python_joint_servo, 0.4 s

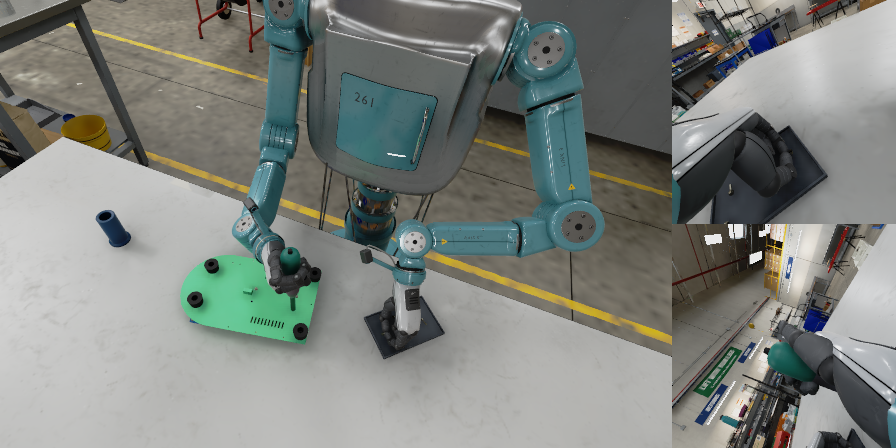R joints 16 3 -17 80 123 -48 -2, 482 12 971, -14 89 44, 98 19 -6, 0, tips 66 96 78, 21 34 83, 5 29 65. L joints 43 36 -80 108 2 -85 122, 449 159 759, 18 -20 -96, -77 -64 0, 0, tips 18 -39 106, 19 -52 108, 6 -44 70. Torso joints 312. Base. Camera 790 129 1490, -61 -19 -77, -38 92 7
right.servo_j([0.281, 0.054, -0.299, 1.394, 2.154, -0.832, -0.027])
right.gripper.move(0.000)
right.move_thumb(0.066, 0.096, 0.078)
right.move_index(0.021, 0.034, 0.083)
right.move_middle(0.005, 0.029, 0.065)
left.servo_j([0.754, 0.628, -1.396, 1.884, 0.039, -1.481, 2.127])
left.gripper.move(0.000)
left.move_thumb(0.018, -0.039, 0.106)
left.move_index(0.019, -0.052, 0.108)
left.move_middle(0.006, -0.044, 0.070)
torso.move(0.312)
base.move(0.000, 0.000, 0.000)

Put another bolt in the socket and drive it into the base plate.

right.servo_j([0.281, 0.054, -0.296, 1.398, 2.155, -0.832, -0.024])
right.move_thumb(0.064, 0.096, 0.080)
right.move_index(0.022, 0.035, 0.070)
right.move_middle(0.006, 0.034, 0.057)
left.servo_j([0.760, 0.630, -1.391, 1.895, 0.046, -1.492, 2.121])
left.move_thumb(0.018, -0.040, 0.106)
left.move_index(0.019, -0.051, 0.108)
